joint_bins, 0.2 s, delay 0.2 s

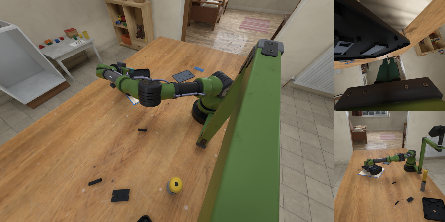R joints -56 77 -74 74 -148 -74 -65, 528 3 111, 15 -84 -51, 99 12 10, 6. Camera 16 436 537, 29 -51 -81, -87 -49 0

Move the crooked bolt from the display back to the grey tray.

128 127 128 129 128 128 127 0
